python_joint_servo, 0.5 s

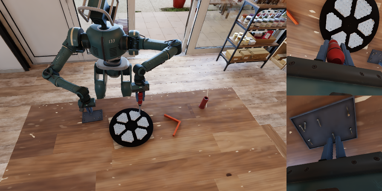R joints 61 28 -77 96 -116 91 54, 443 -94 30, 0 0 -100, 19 -98 -1, 9. L joints 118 60 -117 116 -92 76 -112, 456 278 210, 25 6 -97, 24 -97 0, 30. Torso joints 362. Base. Camera 1100 282 983, -66 1 -75, -2 100 4
right.servo_j([1.059, 0.495, -1.345, 1.678, -2.017, 1.582, 0.937])
right.gripper.move(0.009)
left.servo_j([2.066, 1.041, -2.050, 2.022, -1.610, 1.326, -1.946])
left.gripper.move(0.030)
torso.move(0.362)
base.move(0.000, 0.000, 0.000)

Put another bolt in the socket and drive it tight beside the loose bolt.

right.gripper.move(0.010)
left.servo_j([2.057, 1.044, -2.053, 2.027, -1.621, 1.319, -1.942])
left.gripper.move(0.000)
